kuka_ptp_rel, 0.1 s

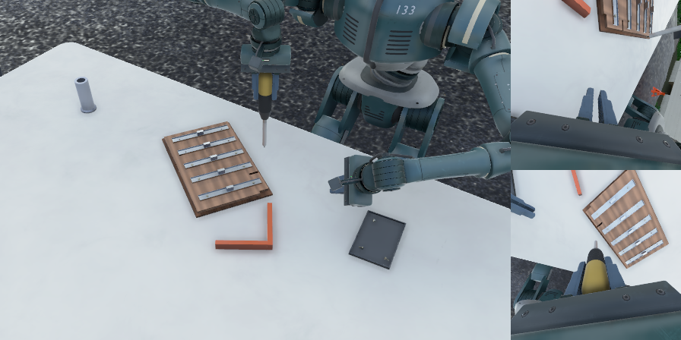R joints 102 43 -86 113 -77 98 40, 400 -154 997, -1 0 -100, 50 -86 -1, 33. L joints 63 40 -75 92 -70 72 -11, 429 69 826, -27 -62 -74, -70 -40 59, 10. Torso joints 332. Base. Camera 1266 364 1692, -62 -39 -68, -54 84 1

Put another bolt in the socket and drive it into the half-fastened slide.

R: PTP_REL {A1 -0.21, A2 2.41, A3 0.13, A4 1.02, A5 -0.20, A6 0.29, A7 -1.38}
R: GRIP(0.3)
L: PTP_REL {A1 1.85, A2 1.05, A3 -1.82, A4 2.06, A5 -2.78, A6 0.48, A7 10.42}
